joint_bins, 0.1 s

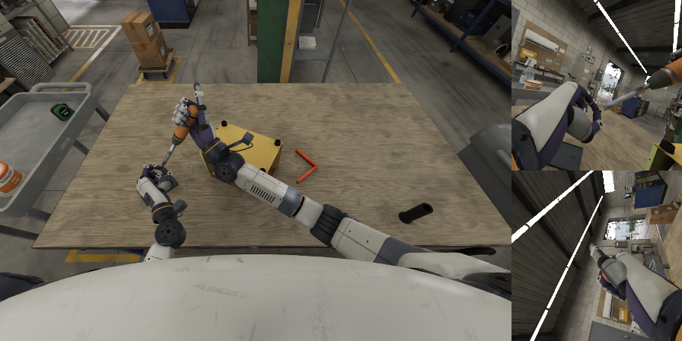R joints 30 -1 -60 86 50 26 96, 496 207 429, -7 67 74, 99 15 -4, 0, tips 67 94 79, 21 37 73, 5 32 67, -11 29 65, -28 41 73. L joints -29 13 -8 120 88 42 -28, 448 303 213, 96 -3 -27, -17 -83 -53, 0, tips 18 -41 106, 19 -53 107, 6 -44 64, -10 -43 57, -21 -41 52. Torso joints 781. Base. Head 0 58. Camera 119 0 718, 53 0 -85, 0 -100 0

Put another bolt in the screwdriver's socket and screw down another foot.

128 128 128 128 128 128 128 0 128 128 128 128 128 128 128 128 128 128 128 128 128 128 128 128 129 128 127 127 128 130 0 128 128 128 128 128 128 128 128 128 128 128 129 128 128 128 128 128 128 128 128 128
